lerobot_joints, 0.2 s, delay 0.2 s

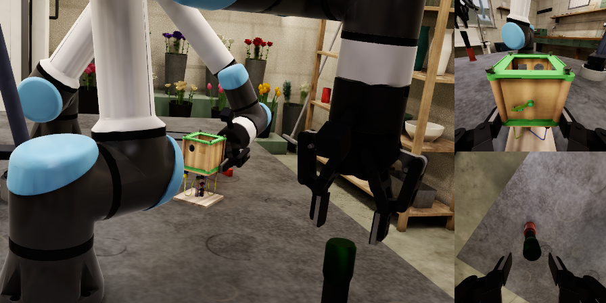R joints -60 -12 118 106 90 -100, 370 -684 230, 0 0 -100, -64 77 0, 59. L joints 14 33 104 76 32 25, 398 -10 82, -66 -70 -26, -73 68 1, 74. Camera 67 -1169 439, 30 92 -26, 95 -28 10
{"right_j1.pos": -59.7, "right_j2.pos": -12.4, "right_j3.pos": 118.5, "right_j4.pos": 106.0, "right_j5.pos": 89.9, "right_j6.pos": -99.7, "right_grip.pos": 69, "left_j1.pos": 13.7, "left_j2.pos": 33.0, "left_j3.pos": 104.3, "left_j4.pos": 76.0, "left_j5.pos": 32.5, "left_j6.pos": 24.8, "left_grip.pos": 87}

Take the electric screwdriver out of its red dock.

{"right_j1.pos": -59.3, "right_j2.pos": -11.6, "right_j3.pos": 121.6, "right_j4.pos": 110.0, "right_j5.pos": 89.9, "right_j6.pos": -99.4, "right_grip.pos": 64, "left_j1.pos": 13.7, "left_j2.pos": 33.0, "left_j3.pos": 104.3, "left_j4.pos": 76.0, "left_j5.pos": 32.4, "left_j6.pos": 24.8, "left_grip.pos": 76}
